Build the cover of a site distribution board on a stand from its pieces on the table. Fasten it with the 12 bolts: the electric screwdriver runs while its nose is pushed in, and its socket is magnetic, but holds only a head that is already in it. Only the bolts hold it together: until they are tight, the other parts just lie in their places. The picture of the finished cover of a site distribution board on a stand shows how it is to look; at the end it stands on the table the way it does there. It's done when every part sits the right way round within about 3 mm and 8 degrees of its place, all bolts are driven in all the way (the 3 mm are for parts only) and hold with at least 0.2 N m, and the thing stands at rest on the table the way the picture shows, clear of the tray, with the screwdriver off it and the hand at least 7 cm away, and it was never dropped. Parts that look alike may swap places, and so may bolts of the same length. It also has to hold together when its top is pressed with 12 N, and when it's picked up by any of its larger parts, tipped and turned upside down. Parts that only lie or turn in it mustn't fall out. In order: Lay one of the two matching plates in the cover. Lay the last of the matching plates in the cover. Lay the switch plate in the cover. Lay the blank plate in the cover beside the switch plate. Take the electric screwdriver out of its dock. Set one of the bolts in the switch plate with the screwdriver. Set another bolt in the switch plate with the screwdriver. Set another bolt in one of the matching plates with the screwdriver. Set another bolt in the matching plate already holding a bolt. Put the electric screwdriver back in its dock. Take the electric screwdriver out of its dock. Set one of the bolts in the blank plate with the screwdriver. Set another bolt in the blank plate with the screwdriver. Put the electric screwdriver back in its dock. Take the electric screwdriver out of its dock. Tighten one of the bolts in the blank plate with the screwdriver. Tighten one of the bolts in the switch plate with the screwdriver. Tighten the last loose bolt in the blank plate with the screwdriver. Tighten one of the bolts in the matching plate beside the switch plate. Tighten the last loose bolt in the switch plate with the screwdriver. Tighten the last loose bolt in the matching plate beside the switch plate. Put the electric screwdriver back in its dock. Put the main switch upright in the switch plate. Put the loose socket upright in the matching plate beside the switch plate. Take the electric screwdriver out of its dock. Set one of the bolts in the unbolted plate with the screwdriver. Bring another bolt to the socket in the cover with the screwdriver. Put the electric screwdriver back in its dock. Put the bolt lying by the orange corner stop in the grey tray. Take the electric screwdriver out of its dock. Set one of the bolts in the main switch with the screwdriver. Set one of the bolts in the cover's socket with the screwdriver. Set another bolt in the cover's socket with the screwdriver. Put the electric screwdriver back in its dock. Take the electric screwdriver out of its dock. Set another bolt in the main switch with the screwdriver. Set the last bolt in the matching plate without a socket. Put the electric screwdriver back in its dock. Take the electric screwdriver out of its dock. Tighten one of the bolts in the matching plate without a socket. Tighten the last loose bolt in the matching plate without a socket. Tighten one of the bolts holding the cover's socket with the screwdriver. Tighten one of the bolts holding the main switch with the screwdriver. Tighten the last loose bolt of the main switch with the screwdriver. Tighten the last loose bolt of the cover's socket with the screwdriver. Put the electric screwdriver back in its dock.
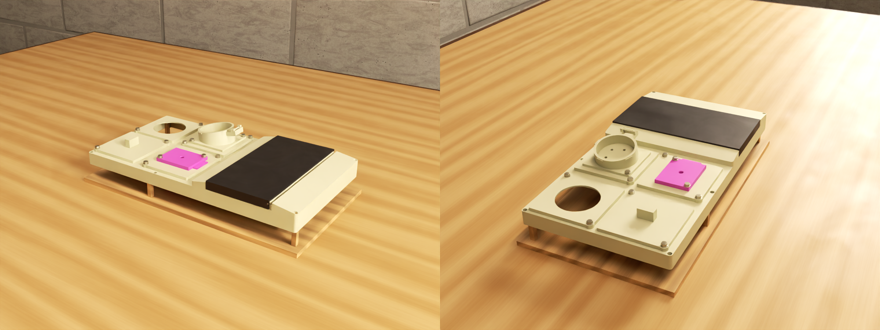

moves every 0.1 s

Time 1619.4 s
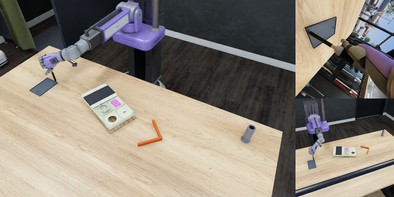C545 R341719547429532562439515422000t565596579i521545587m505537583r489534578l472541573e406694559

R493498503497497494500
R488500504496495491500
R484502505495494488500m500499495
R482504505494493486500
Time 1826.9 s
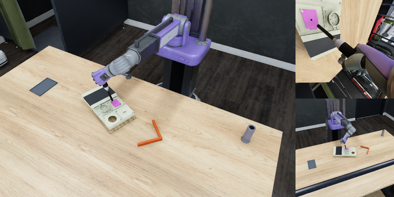C545 R434706497461542582434549443000t536565602i519531574m505529574r492526570l482529565e482672495

R496499501502502502500
R498500501501501501500
hold
hold
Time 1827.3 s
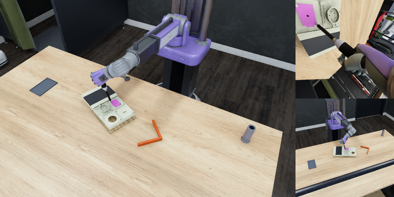C545 R433706497462539584431549446000t536565602i519531574m505529574r492526570l482529565e481674493

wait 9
R500499501t498503499
R500500501
R500501501
R500501501
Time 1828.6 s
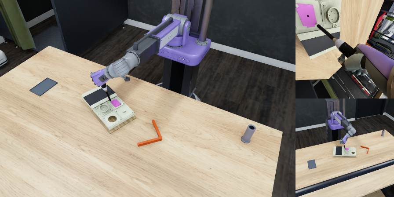C545 R433707497462539584431549446000t536565602i519531574m505529574r492526570l482529565e481674493

R500501501t498503498
hold
R500500501
R500500501
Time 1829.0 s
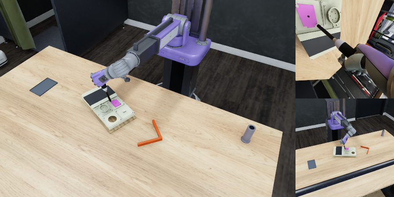C545 R433708497462539584431549446000t536565602i519531574m505529574r492526570l482529565e481675493

R500500502
hold
hold
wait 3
R500499501
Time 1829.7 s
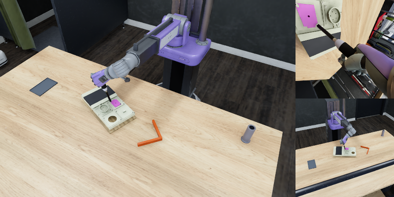C545 R433708497462539584431549446000t536565602i519531574m505529574r492526570l482529565e481675493

Rt499503498l503500498
hold
hold
hold
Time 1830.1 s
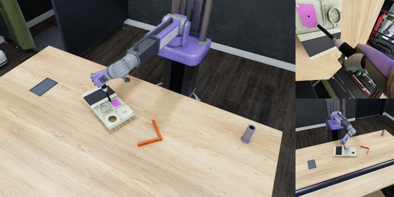C545 R433708497462539584431549446000t536565601i519531574m505529574r492526570l482529564e481675493

Rl503501498
hold
R500499501
hold
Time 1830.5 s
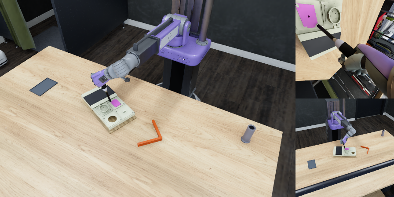C545 R433708497462539584431549446000t536565601i519531574m505529574r492526570l482529564e481675493

hold
hold
hold
hold
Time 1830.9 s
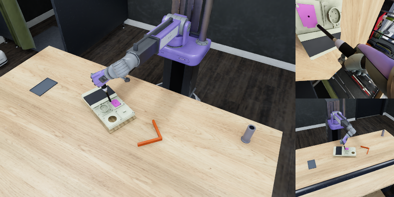C545 R433708497462539584431549446000t536565601i519531574m505529574r492526570l482529564e481675493

hold
hold
R501500501i500500483
R502500501
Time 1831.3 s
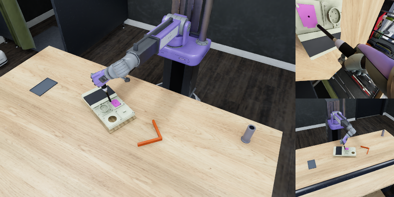C545 R433708497462539584431549446000t536565601i519531574m505529574r492526570l482529564e481675493

R502500500t498503499
R502500500
R502500501
R502500501
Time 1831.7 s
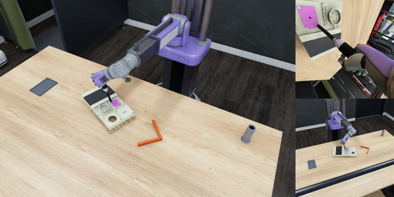C545 R434709497462540584431548446000t536565602i519531574m505529574r492526570l482529564e481675493

R502500501
hold
hold
Rt498504498
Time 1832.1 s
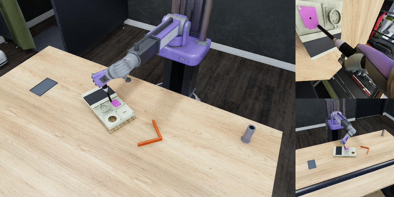C545 R434709497462540584431548446000t536565602i519531574m505529574r492526570l482529564e482675493

hold
hold
hold
R499500501
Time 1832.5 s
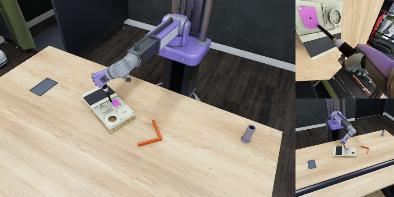C545 R434709497462540584431548446000t536565602i519531574m505529574r492526570l482529564e482675493

R500499501500499502500
R507497500501499508500
R514495499502500512500l503501498
R518495498503500514500
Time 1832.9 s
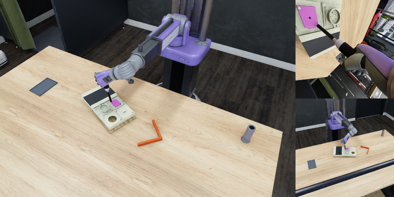C545 R437707497457534584426541446000t536565602i519531574m505529574r492526570l482529564e487677493

R516497498503500513500
hold
R502502501i501500483
R499503502
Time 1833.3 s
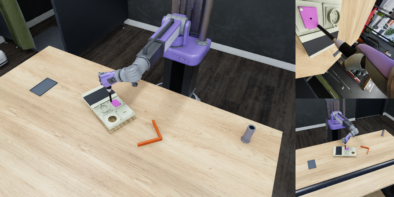C545 R440706496455529584423535447000t536565602i519531574m505529574r492526570l482529564e493681493

R499503502
R499503502
Rt498504497
hold
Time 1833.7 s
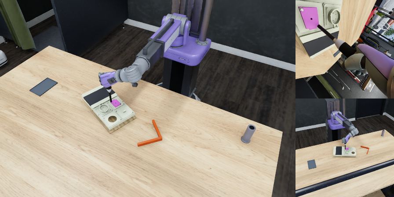C545 R440707497455529584423535446000t536565602i519531574m505529574r492526570l482529564e493681493

hold
hold
hold
hold
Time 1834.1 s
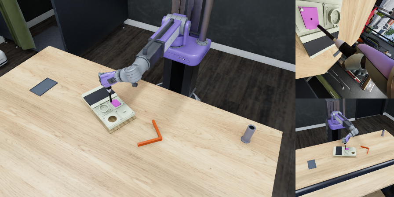C545 R440707497455529584423535446000t536566601i519531574m505529574r492526570l482529564e493681493

Rt498503499
hold
R499502501
R499504501
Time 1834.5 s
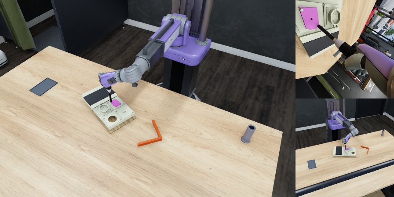C545 R440707496455529584423535447000t536565602i519531574m505529574r492526570l482529564e493681493

hold
Rt498503498
hold
R499503501
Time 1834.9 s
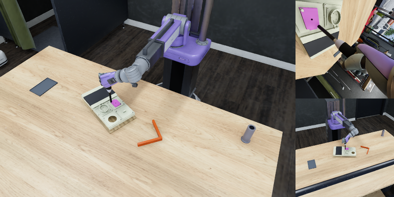C545 R440708496455529584423535446000t536565601i519531574m505529574r492526570l482529564e493682493

hold
hold
hold
hold
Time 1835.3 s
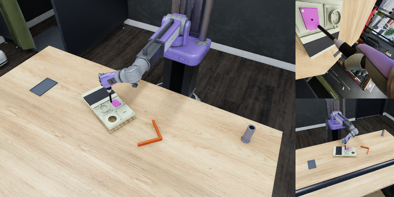C545 R440708496455529584423535446000t536565601i519531574m505529574r492526570l482529564e493682493

hold
hold
hold
hold
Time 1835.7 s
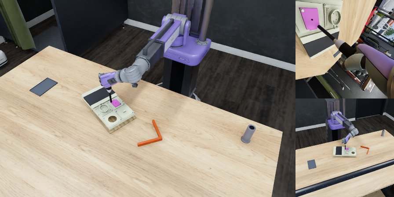C545 R440708496454529584423535446000t536565602i519531574m505529574r492526570l482529564e493682493

hold
hold
hold
R499500501
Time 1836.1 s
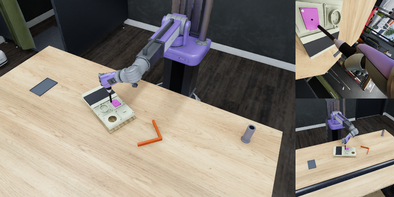C545 R440708496455529584423535446000t536565602i519531574m505529574r492526570l482529564e493682493

R500497500
R500497500t499504498
hold
hold
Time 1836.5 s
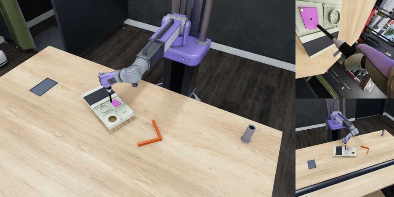C545 R440707496455529584423535447000t536565602i519531574m505529574r492526570l482529564e493681492

hold
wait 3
R500500500
hold
R498499499501500499500
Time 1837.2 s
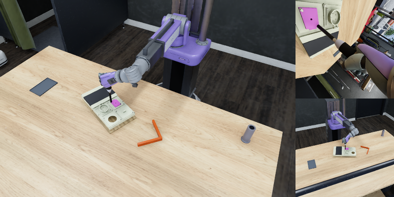C545 R441707496455528584423535447000t536565602i519531574m505529574r492526570l482529564e493681492

R494499496504500496500
R489499492507500492500
R486500489509500489500t498504498
R484501488510500488500
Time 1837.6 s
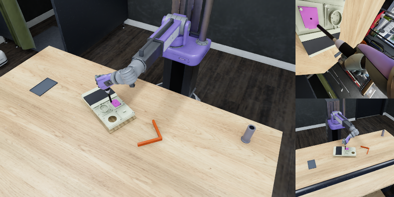C545 R437707493457525587427548450000t536565602i519531574m505529574r492526570l482529564e487680486

R484503487511500488500
R485504488510500489500
R488504490508500490500
R492503494506500493500
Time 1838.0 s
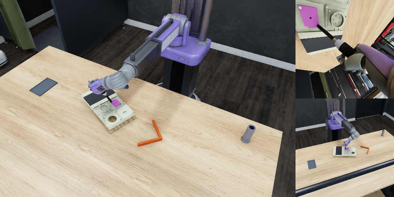C545 R431708487461519590437566459000t536565602i519531574m505529574r492526570l482529564e477679476

R496501498
R499498501
R501497502
R501496501
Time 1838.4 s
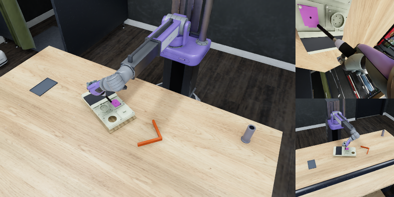C545 R430708487461518590439569461000t536565602i519531574m505529574r492526570l482529564e475679475

hold
Rl503500498
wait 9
Rl503501498
hold
hold
hold
hold
hold
hold
hold
Ri500501484
hold
hold
hold
hold
hold
hold
hold
hold
Ri501500483l503502499
Rt498503499
hold
Rl503501498
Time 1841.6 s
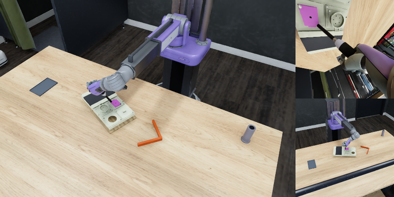C545 R430708487461517590439568461000t536565602i519531574m505529574r492526570l482530565e476679475

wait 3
R500498502l503500498
R500495501
R500492501t498504498
R500487500499499499500
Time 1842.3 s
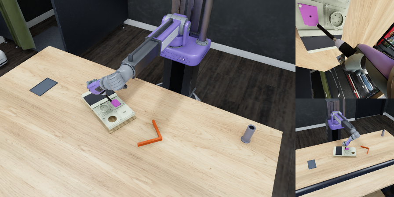C545 R430706487461517590439568460000t536565602i519531574m505529574r492526570l482529565e476678475

R499484500499497499500
R499486497498493499500
R498490495497489499500t498504497
R498494492497486498500
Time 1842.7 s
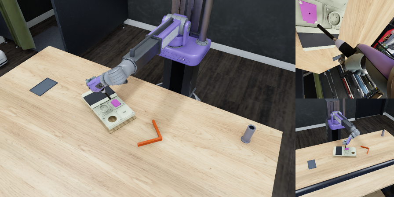C545 R429701484451521585445568451000t536565602i519531574m505529574r492526570l482529565e477673477

R498497491496483497500
R497499490496482497500
R496499490495482498500
R496499491495483498500
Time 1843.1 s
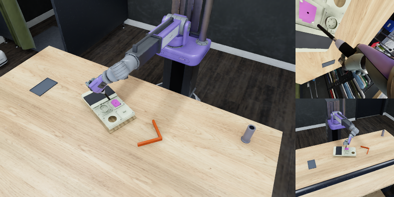C545 R427701479432527568462567436000t536566601i519531574m505529574r492526570l482529565e481670483

R497498491495482497500
R497498491496482497500
R497498491496482497500
R496499491495482497500
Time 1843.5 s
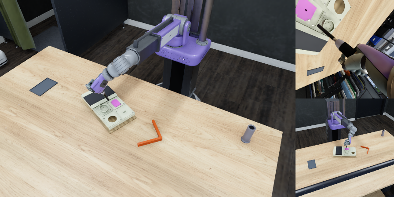C545 R425701473418533547483564425000t536566601i519531574m505529574r492526570l482529565e481669491

R496499492495483497500t498503499
R496499492496482497500
R496499492496482497500
R496499492495482497500
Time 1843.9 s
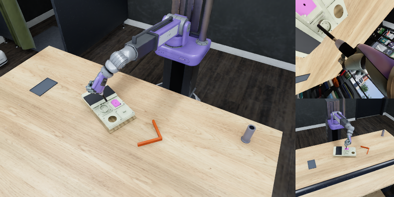C545 R423702468410538523505560420000t536565602i519531574m505529574r492526570l482529565e479668498

R495499491495482497500
R495499492496482497500
R496499492496482497500
R495499492496482497500
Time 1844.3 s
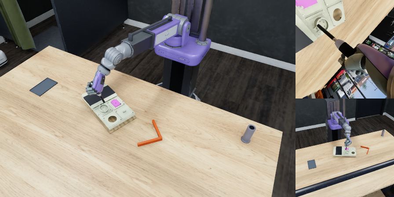C545 R421702463409542497528554421000t536565602i519531574m505529574r492526570l482529565e473668505

R494499491495482497500
R494499492495482497500
R494499492496482497500i500501483
R494499491496482497500
